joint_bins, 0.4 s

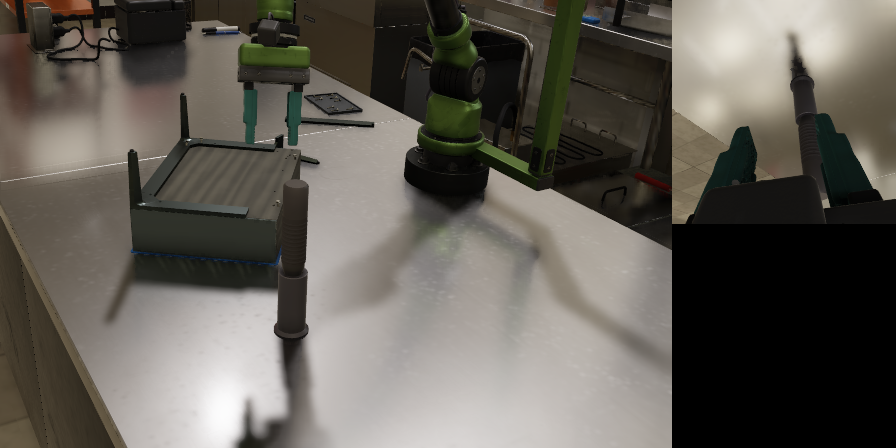R joints -21 30 -7 71 -3 78 99, 506 199 232, 16 29 -94, -93 38 -4, 48. Camera 977 1098 604, -49 -75 -44, -85 52 5

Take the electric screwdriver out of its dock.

106 150 127 92 137 123 176 131
